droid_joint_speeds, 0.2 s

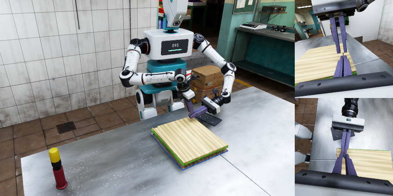R joints 66 31 -66 93 82 -83 -34, 486 -56 876, 0 37 -93, 100 0 0, 12. L joints 52 32 -76 77 -40 43 -93, 485 -48 835, 1 -95 -31, -100 0 0, 2. Torso joints 342. Base. Camera 1407 -735 1555, -81 35 -47, 39 92 2

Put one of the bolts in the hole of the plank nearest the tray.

[-0.04, 0.02, -0.01, 0.01, -0.02, 0.03, -0.01, 0.90, 0.00, 0.00, 0.00, 0.00, 0.00, 0.00, 0.00, 0.97, 0.000, 0.000, 0.000, 0.00]
